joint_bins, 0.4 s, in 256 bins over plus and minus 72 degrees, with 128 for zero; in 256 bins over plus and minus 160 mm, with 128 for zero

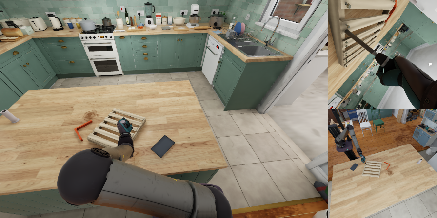R joints -76 56 -36 110 50 -47 -87, 556 280 188, 86 -50 -11, 49 86 -13, 0, tips 35 64 102, 20 38 67, 5 37 67, -10 33 63, -22 32 60. Torso joints 679. Base. Camera 21 145 807, 70 -9 -71, -13 -99 0

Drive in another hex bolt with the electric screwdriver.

136 122 136 128 124 127 124 0 128 128 128 128 128 128 128 128 128 128 128 128 128 128 128 128 128 128 128
